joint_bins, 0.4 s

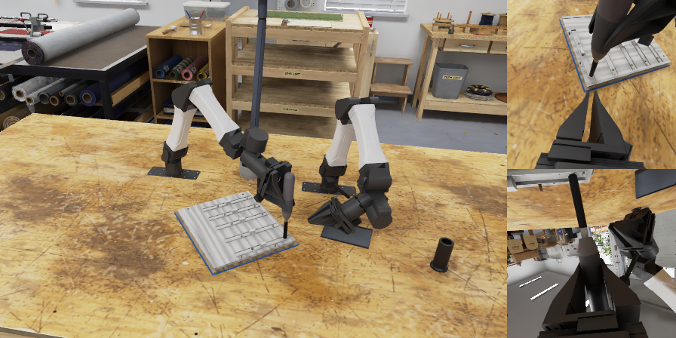R joints 54 24 102 -19 90 0, 401 171 140, 56 77 -29, -81 59 0, 31. L joints -18 19 112 59 41 77, 387 243 89, 13 -75 -65, -99 -17 0, 9. Camera 1373 222 798, -86 -14 -49, -17 99 2

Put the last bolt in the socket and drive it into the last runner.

128 128 132 122 128 128 90 128 128 128 128 128 128 29
